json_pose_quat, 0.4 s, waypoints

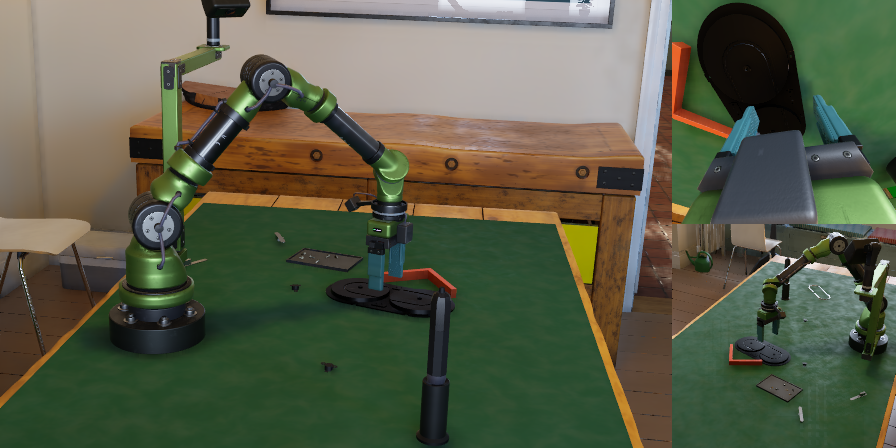R 393 219 822, 0 -1 -100, -36 -93 1, 79. Camera 495 -1532 1449, -11 95 -29, 99 12 3
{"arm": {"position": [0.393, 0.219, 0.822], "rotation": [0.004, 0.983, -0.184, 0.001], "gripper": 0.079}}

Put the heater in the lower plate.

{"arm": {"position": [0.386, 0.117, 0.824], "rotation": [0.007, 0.975, -0.223, 0.001], "gripper": 0.084}}
